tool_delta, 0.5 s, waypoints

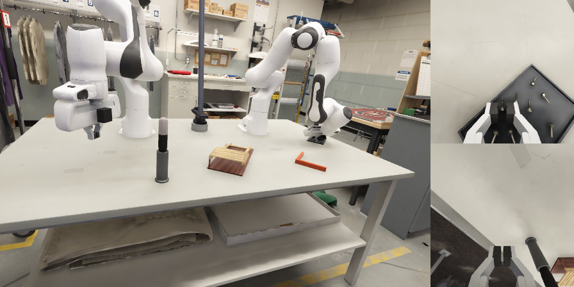R -328 235 642, 0 100 1, 28 -1 96, 3. L 650 384 1382, -21 70 68, 96 0 30, 10. Camera 406, 3 33 94, 100 -10 0

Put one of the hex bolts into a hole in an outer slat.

R500500500500500500504 L499501503500500500500
